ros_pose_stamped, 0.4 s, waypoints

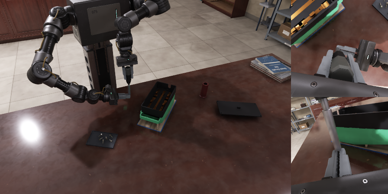R 498 -50 75, 25 95 -20, 97 -26 0, 3. L 505 -43 219, 22 -6 -97, -26 -97 0, 29. Base. Camera 1432 -485 922, -66 39 -64, 51 86 0
right_pose: {position: {x: 0.4983, y: -0.0497, z: 0.0753}, orientation: {x: -0.613, y: -0.471, z: -0.503, w: 0.386}}
right_gripper: {position: 0.0033}
left_pose: {position: {x: 0.5054, y: -0.0426, z: 0.2192}, orientation: {x: 0.985, y: -0.129, z: 0.116, w: 0.016}}
left_gripper: {position: 0.0290}
base: {forward: 0.0000, left: 0.0000, turn_left: 0.000}

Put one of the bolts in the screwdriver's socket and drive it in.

right_pose: {position: {x: 0.4985, y: -0.0499, z: 0.0750}, orientation: {x: -0.613, y: -0.471, z: -0.503, w: 0.387}}
right_gripper: {position: 0.0183}
left_pose: {position: {x: 0.5048, y: -0.0423, z: 0.2198}, orientation: {x: 0.985, y: -0.129, z: 0.116, w: 0.018}}
left_gripper: {position: 0.0000}
